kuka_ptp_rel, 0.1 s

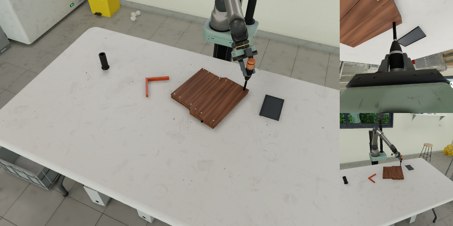R joints 5 25 36 109 12 12 -37, 571 300 921, 44 50 -75, -75 66 0, 36. Torso joints 400. Base. Camera 1634 403 1849, -56 -29 -77, -42 91 -3

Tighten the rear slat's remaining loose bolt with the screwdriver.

GRIP(26.4)
